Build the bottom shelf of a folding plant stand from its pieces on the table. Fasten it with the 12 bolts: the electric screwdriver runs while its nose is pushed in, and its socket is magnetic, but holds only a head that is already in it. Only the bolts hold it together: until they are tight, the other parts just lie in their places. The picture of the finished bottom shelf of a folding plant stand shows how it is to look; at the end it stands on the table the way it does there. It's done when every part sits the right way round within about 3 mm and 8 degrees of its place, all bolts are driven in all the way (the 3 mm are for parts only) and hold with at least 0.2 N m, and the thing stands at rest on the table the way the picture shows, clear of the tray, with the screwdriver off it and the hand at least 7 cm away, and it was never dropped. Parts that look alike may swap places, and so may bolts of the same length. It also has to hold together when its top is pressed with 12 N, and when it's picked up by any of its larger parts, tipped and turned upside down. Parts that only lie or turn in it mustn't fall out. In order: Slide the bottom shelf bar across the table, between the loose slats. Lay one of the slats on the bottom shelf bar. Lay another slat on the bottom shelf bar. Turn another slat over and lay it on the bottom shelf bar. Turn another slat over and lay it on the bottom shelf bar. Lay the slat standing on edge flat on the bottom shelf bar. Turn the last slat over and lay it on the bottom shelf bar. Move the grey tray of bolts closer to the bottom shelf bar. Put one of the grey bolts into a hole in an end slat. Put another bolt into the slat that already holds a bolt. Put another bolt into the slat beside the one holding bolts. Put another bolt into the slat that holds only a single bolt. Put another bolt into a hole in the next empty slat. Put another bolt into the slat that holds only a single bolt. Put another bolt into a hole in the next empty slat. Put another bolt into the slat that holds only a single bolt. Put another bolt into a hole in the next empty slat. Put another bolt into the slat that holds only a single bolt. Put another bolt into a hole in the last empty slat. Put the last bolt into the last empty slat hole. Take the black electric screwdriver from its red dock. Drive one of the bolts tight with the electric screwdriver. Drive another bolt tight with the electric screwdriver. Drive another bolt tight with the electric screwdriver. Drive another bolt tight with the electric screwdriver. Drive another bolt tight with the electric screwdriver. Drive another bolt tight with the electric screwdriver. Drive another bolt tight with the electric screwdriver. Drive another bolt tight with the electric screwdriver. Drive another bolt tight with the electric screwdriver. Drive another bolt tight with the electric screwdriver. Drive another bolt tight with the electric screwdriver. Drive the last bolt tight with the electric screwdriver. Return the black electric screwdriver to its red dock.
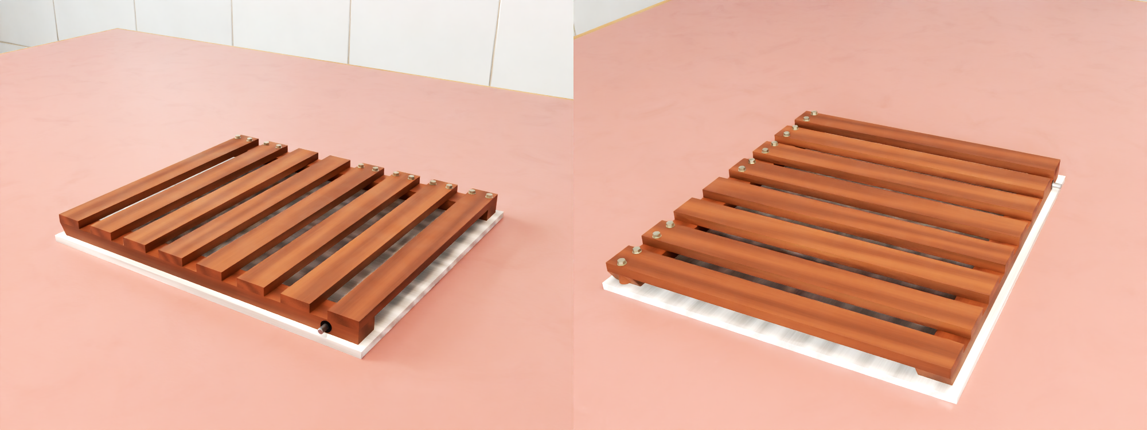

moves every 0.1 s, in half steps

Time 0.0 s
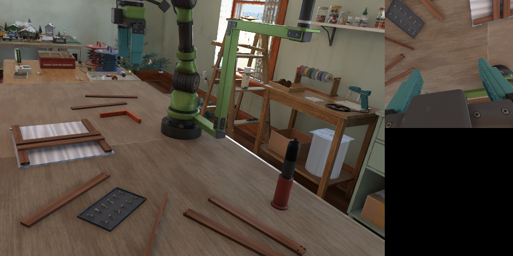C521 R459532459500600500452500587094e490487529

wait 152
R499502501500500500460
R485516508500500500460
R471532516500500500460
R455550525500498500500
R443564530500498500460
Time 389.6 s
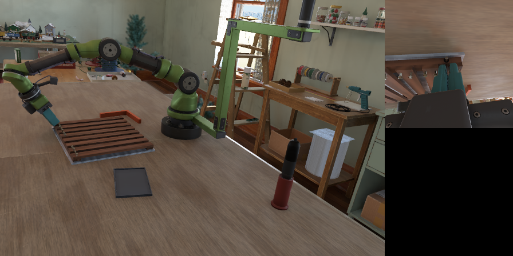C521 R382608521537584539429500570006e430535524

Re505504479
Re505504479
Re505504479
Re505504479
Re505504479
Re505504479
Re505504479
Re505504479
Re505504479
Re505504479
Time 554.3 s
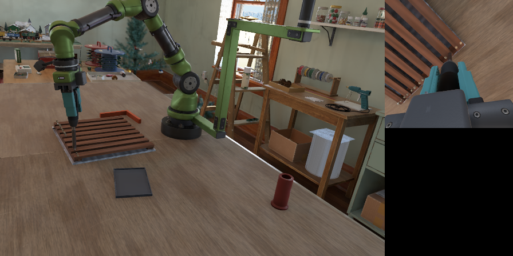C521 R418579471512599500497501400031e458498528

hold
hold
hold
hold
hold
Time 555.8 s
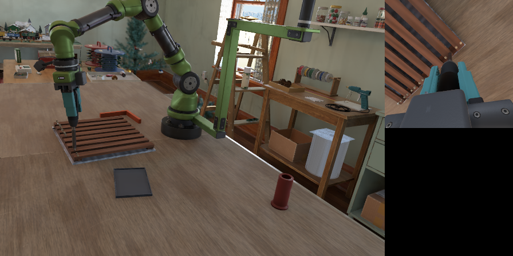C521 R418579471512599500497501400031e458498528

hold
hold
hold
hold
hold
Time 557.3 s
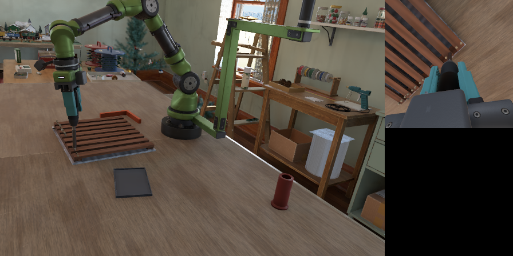C521 R418578471512599500497501400031e458498528

hold
hold
R500498500
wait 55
R500496500
hold
R500496500
hold
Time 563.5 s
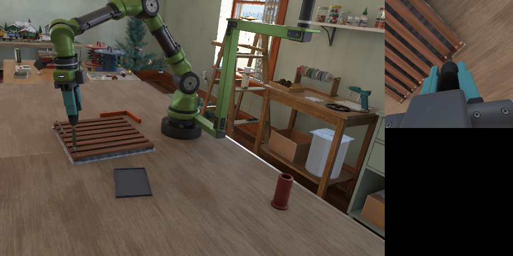C521 R418577471512599500497501400031e458498528

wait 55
R500498500
R503498500
hold
R501498499
hold
hold
hold
hold
hold
hold
hold
hold
hold
hold
hold
hold
hold
hold
hold
hold
hold
hold
hold
hold
hold
hold
hold
hold
hold
hold
hold
hold
hold
hold
hold
hold
hold
hold
hold
hold
hold
hold
hold
hold
hold
hold
hold
hold
hold
hold
hold
hold
hold
hold
hold
hold
hold
hold
R504498499
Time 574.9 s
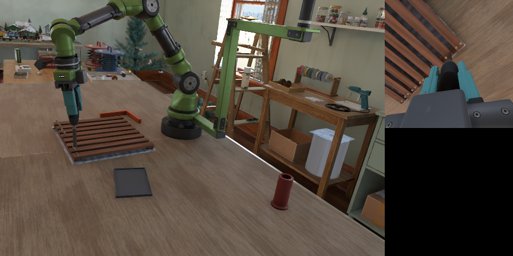C521 R418577471512599500497501400031e459498528

R510498496
R513498496
R513498496
R509498498
hold
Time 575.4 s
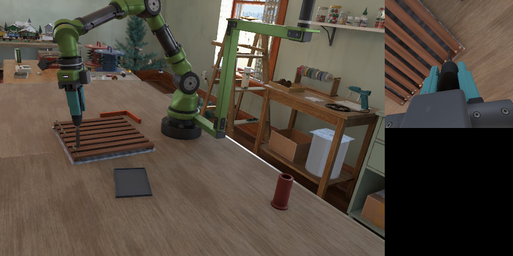C521 R421577470512599500497501400031e460497528

hold
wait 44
R499492501500510500500
R497480503500526500500
R494478505500548500500
R491486508500570500500
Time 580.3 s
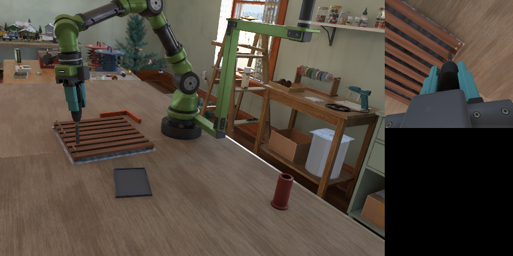C521 R420574471512599498478501402031e462496529

R490494509500582500500
R488496511500586500500
R488498511500588500500
R488498511501588501500
R485498511501588501500
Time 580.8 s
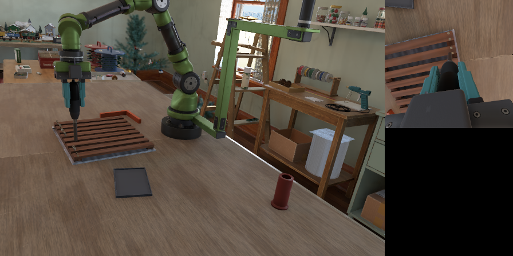C521 R417574474506599490410500456031e467493531

R485498511500588500500
R487498512500588500500
R488500514500588500500
R487498515500588500500
R487498515500588500500
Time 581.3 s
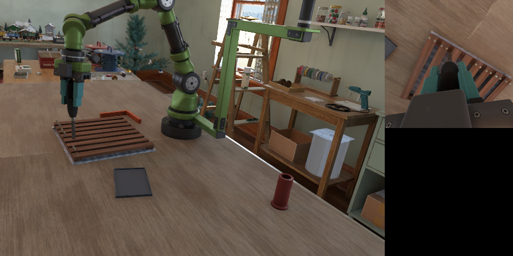C521 R413574478496599489407500537031e471491531

R487498515500588500500
R487498515500588500500
R488498516500588500500
R491498517500588500500
R491498517500590500500
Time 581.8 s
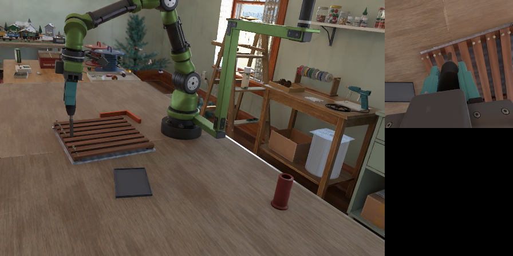C521 R409574482489599496464500593031e474490529

R488498516500590500500
R489498518500588500500
R491498517499588499500
R491498517500588500500
R494498517500588500500
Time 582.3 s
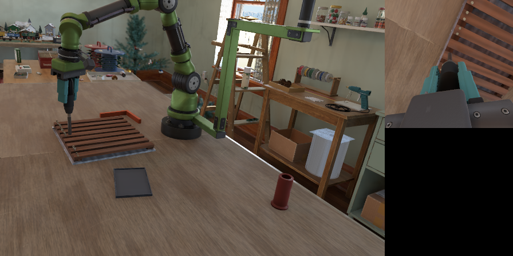C521 R407573486490599505545500589031e474492525

R494498517500588500500
R494498517500588500500
R494500514500588500500
R494500514500590500500
R494498514500588500500
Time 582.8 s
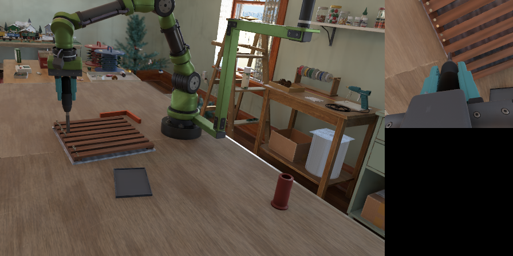C521 R405574490497599511594500534031e472494520

R495498513499586501500
R495500513501580501500
R495504510503570500500
R497508506500554500500
R497514506500536500500
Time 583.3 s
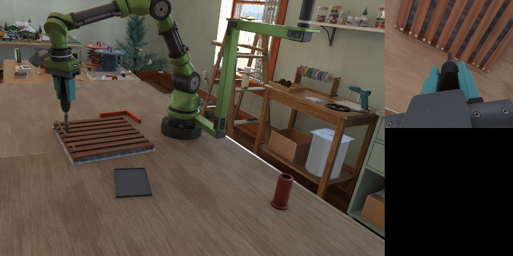C521 R404575493504599511593500463031e470496517

R498512504500518500500
R500506503500506500500
R500500500
hold
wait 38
R499498501
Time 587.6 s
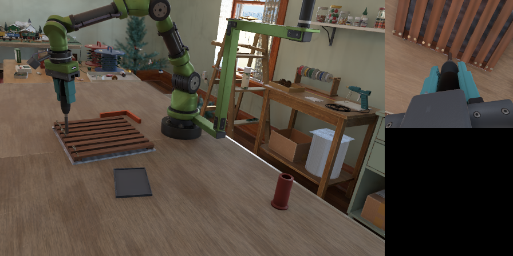C521 R404576493505599511591500458031e469497516

R494498511
R488500519
R488504522
R489508518
R494506511
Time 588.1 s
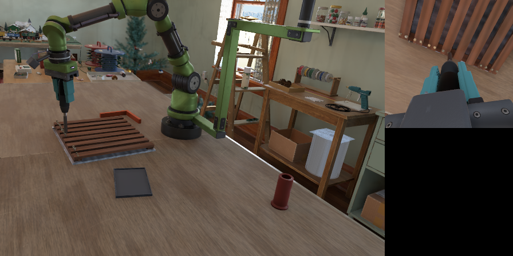C521 R401577497505599511591500458031e468497517

R497500503
hold
hold
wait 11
R500500500
R500504500
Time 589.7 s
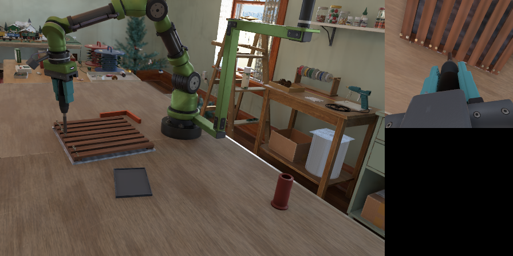C521 R401578498505599511591500458031e468498517

R500506500
R500504500
hold
hold
hold
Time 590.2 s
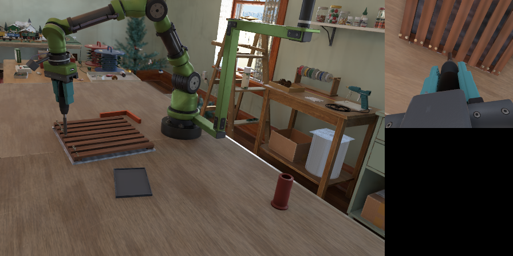C521 R401579498505599511591500458031e467498517

hold
hold
hold
hold
hold
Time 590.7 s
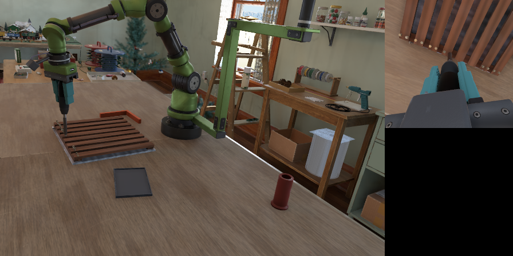C521 R401579498505599511591500458031e467498517

hold
hold
hold
R500500500
R500504500
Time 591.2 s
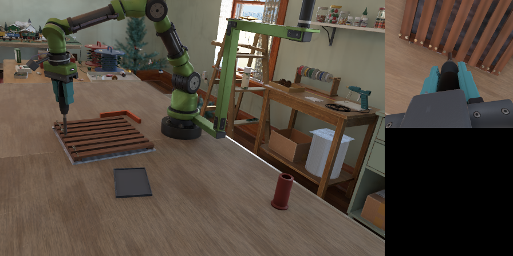C521 R400579498505599511591500458031e467498517

R500506500
R500506500
R500508500
R500510500
hold
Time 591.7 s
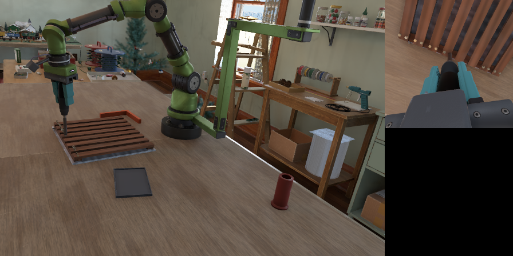C521 R400580498505599511591500458031e467498516

hold
hold
hold
hold
hold
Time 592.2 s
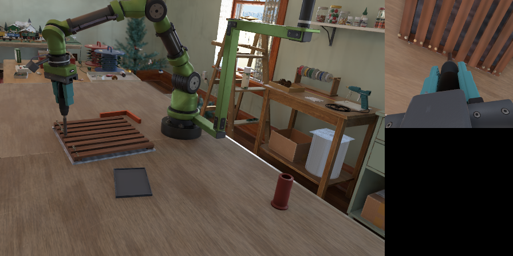C521 R400580498505599511591500458031e467498516

hold
hold
hold
hold
hold
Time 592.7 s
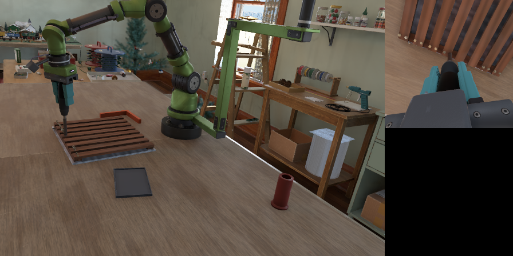C521 R400580498505599511591500458031e467498516

hold
hold
hold
R500508500
hold
hold
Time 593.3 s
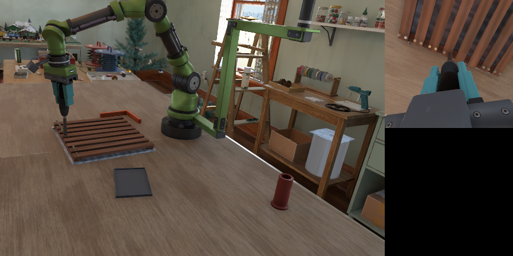C521 R400580498505599511591500459031e467498516

R501508501
hold
hold
hold
R500508500
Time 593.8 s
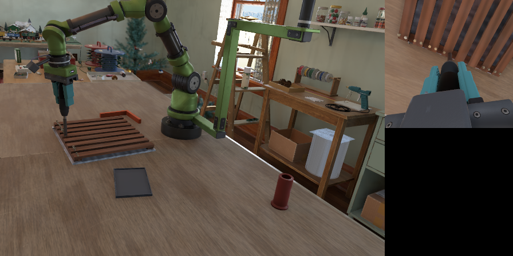C521 R400580498505599511591500459031e467498517

hold
hold
hold
hold
hold
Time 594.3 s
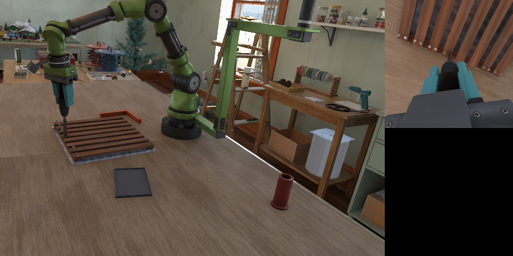C521 R400581498505599511591500459031e467498516

R500508500
hold
hold
hold
R501508501
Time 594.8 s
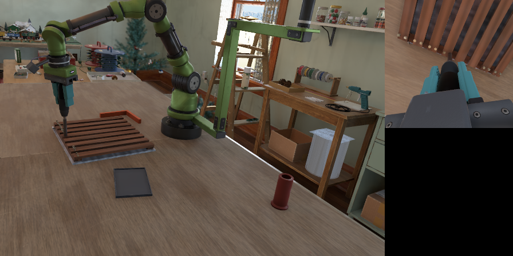C521 R400581498505599511591500459031e467498516

hold
hold
R500508500
hold
hold
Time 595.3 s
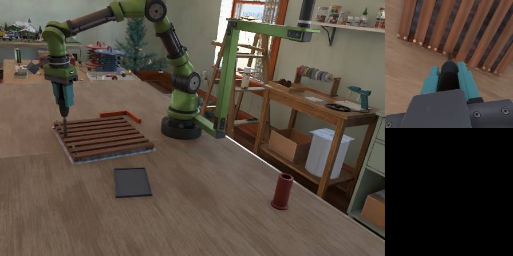C521 R400581498505599511591500459031e467498516

hold
hold
hold
R500508500
hold
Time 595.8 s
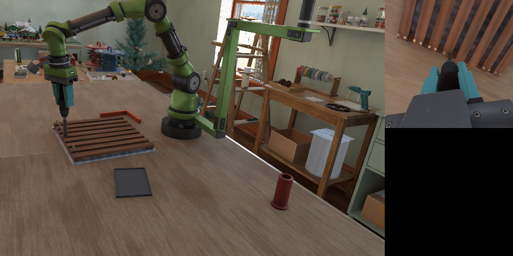C521 R400581498505599511591500459031e467498516

hold
hold
R501508501
hold
hold
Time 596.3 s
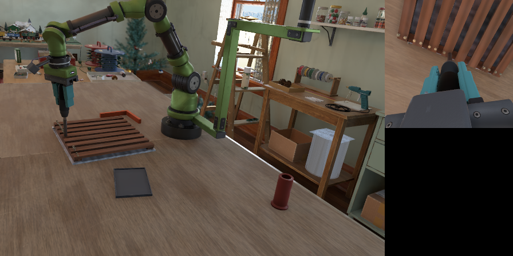C521 R400581498505599510591500459031e467498516

R500508500
hold
hold
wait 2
R500504500500498500500
R500500500501494501500
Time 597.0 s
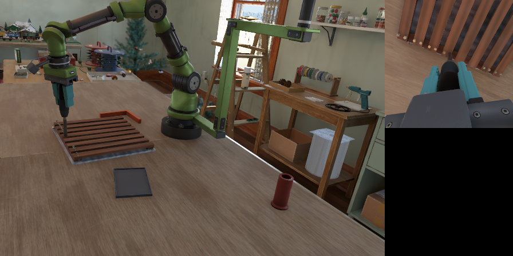C521 R400581498505599511591500459031e467498516

R500494500
R500488500500498500500
R498484504500502500500
R497480508500506500500
R494486511500506500500
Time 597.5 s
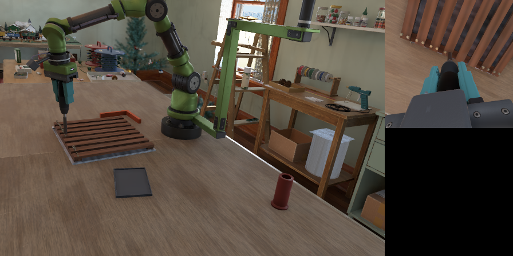C521 R400578498505599511591500459031e467498517

R491494514
R491500511
R494500508
R497500506
hold
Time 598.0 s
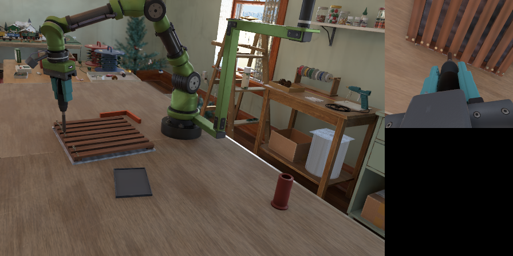C521 R398578501505599511591500458031e466498518

hold
hold
Re506504483
hold
hold
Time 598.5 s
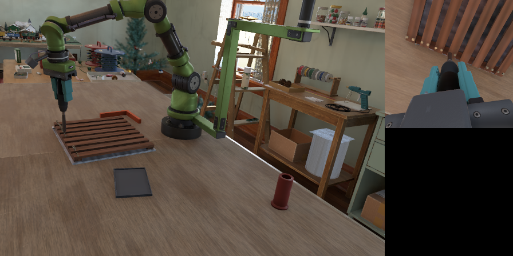C521 R398578501505599511591500458031e467498516

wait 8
R501498499
R501502499
R500504500
hold
R499502501
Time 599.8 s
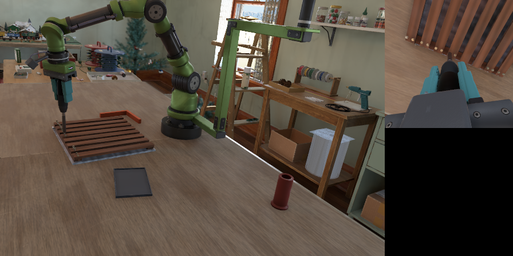C521 R398578501505599511591500458031e467499515

hold
hold
hold
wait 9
R499502501
R499504501
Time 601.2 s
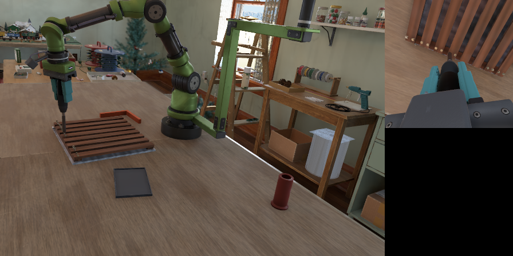C521 R398578501505599511591500458031e467499516

R499508501
R499510501
R500510500
R500508500
R500508500
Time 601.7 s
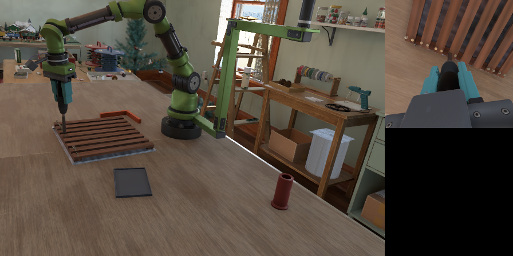C521 R398580501505599511591500458031e466499515

hold
hold
hold
hold
hold
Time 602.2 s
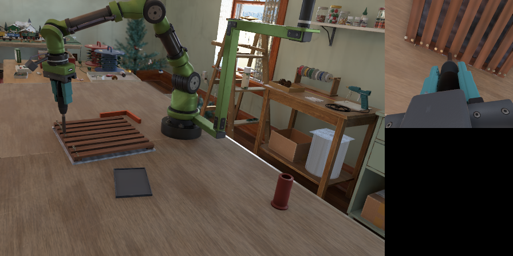C521 R398580501505599511591500458031e466499515

R500506500
R500508500
hold
R500508500
hold
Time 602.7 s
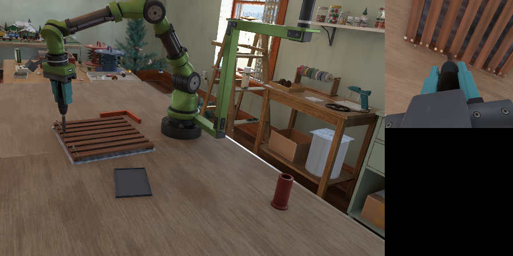C521 R398580501505599511591500458031e466499515

hold
hold
R499508501
hold
hold
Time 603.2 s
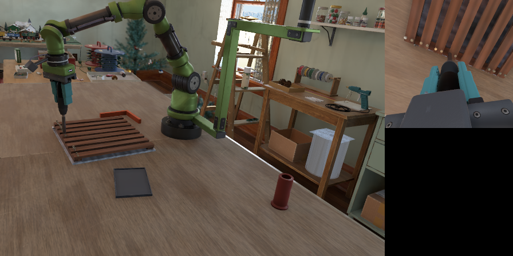C521 R398580501505599511591500458031e466499515

hold
hold
R500508500
hold
hold
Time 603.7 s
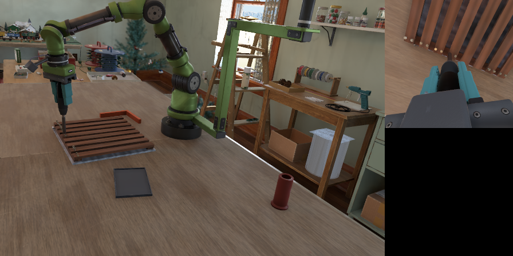C521 R398581501505599511591500458031e466499515

hold
hold
hold
hold
R500508500
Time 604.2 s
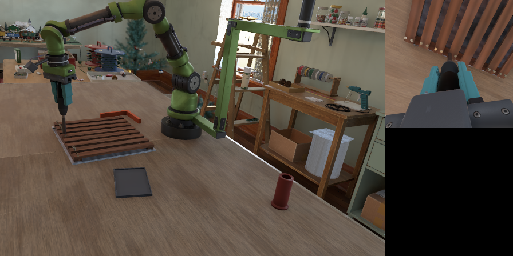C521 R398581501505599511591500458031e466499515

hold
hold
hold
hold
hold
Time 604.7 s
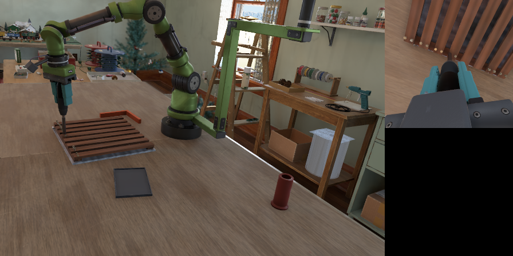C521 R398581501505599511591500458031e466499515

R500508500
hold
hold
hold
hold
